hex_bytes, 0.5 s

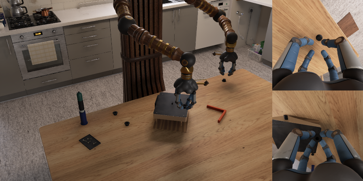R 242 877 1285, -1 100 0, -76 0 -65, 28, tips 0 -25 178, 24 1 179, 0 23 179, -23 1 180. L 665 988 1882, 0 100 0, -43 0 90, 43, tips 0 31 179, 32 0 179, 0 -31 179, -32 0 179. Base. Camera 1832, -2 51 86, 100 4 0

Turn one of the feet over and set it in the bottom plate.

7EE8369C4800800800EE780080080080080080080080080080E8047F88078749C9800800800C66800800800800800800800800800800800800800800800
